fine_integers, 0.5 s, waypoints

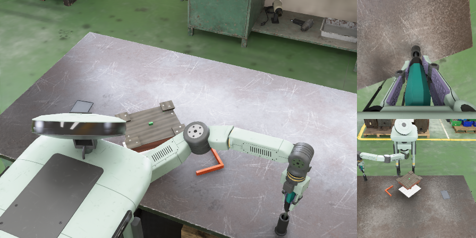R 487 -580 201, 1 -2 -100, -39 -92 2, 27. Base. Camera -470 -560 1448, 67 29 -69, 39 -92 -1
48748,-57975,20115,30588,-6244,155,2670,0,0,0

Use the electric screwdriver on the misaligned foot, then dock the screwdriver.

48672,-57901,15863,30572,-6248,128,0,0,1,0
